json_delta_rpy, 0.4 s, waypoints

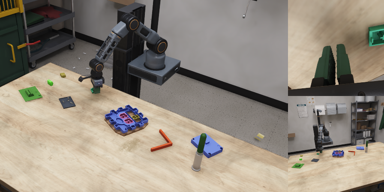R -119 -448 816, 1 0 -100, -80 59 -1, 7. Base. Camera 975 -1846 1964, -39 74 -55, 86 51 8

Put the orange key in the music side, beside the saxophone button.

{"arm": {"position": {"x": -76.4, "y": 55.8, "z": -14.7}, "rotation": {"roll": 0.0, "pitch": 0.2, "yaw": 1.4}, "grip": 0.09}}
